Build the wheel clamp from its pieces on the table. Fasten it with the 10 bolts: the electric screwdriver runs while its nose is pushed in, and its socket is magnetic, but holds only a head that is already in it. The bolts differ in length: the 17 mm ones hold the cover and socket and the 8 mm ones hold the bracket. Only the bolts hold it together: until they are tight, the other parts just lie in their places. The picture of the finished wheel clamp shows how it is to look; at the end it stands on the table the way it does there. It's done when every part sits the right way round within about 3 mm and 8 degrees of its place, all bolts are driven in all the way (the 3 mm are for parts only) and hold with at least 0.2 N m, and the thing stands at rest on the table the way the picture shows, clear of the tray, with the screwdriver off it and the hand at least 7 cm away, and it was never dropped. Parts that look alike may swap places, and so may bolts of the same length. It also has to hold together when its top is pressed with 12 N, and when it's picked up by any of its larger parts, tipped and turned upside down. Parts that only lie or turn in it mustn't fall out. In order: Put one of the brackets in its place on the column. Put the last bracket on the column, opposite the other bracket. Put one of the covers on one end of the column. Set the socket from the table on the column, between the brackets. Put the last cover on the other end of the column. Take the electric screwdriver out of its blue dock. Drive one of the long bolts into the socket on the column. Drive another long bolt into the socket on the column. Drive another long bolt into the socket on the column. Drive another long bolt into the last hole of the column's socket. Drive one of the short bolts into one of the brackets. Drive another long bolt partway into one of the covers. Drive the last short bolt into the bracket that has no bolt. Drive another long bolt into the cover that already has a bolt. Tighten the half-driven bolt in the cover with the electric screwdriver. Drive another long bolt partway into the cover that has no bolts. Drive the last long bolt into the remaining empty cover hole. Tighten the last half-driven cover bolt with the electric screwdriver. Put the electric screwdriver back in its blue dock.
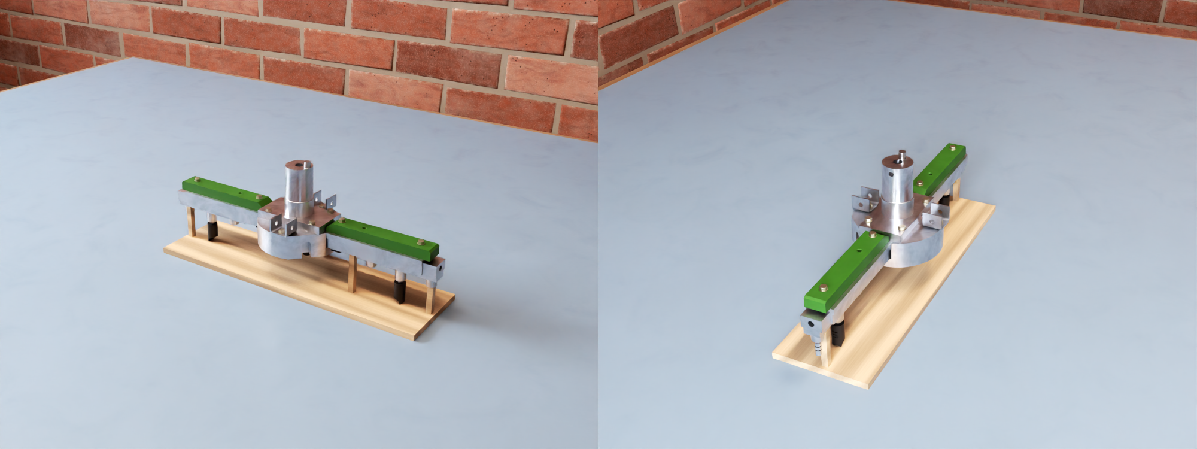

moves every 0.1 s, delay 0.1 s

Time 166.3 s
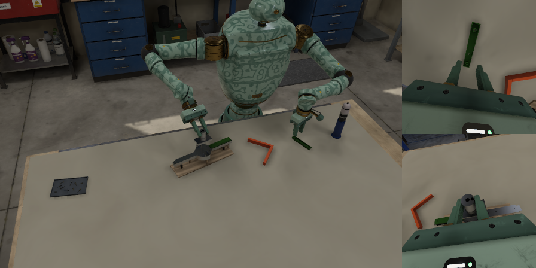C542 R498746523543553427414499449027e432698618 L615776560500600501423501437034e672725605

hold
R501500501
R501500501
hold
R501499500
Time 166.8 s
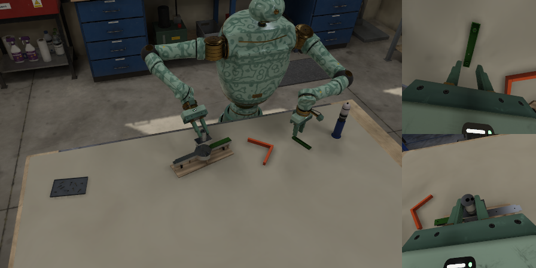C542 R498747523542553426413499450027e432698618 L615776560500600501423501437034e672725605

hold
R500499501
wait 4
R501499501
hold
hold
hold
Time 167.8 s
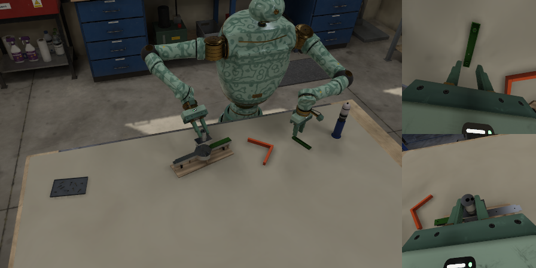C542 R498747523542553426413498450027e432698618 L615776560500600501423501437034e672725605

R500500501
hold
hold
R500500501
hold
hold
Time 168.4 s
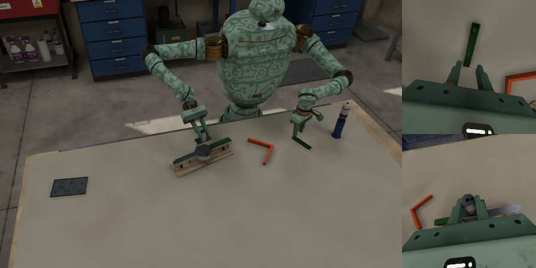C542 R498747523542553426414498450027e432698618 L615776560500600501423501437034e672725605

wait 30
R500502501
R500505501
R500509500
R499513500
R499516501
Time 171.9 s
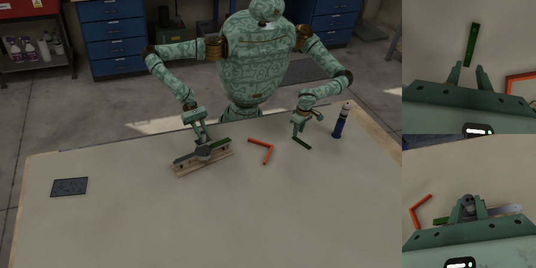C542 R498749523542553426414499450027e433699617 L615776560500600501423501437034e672725605

R499517501
R500517501
R500517501
R500514501
R501509501
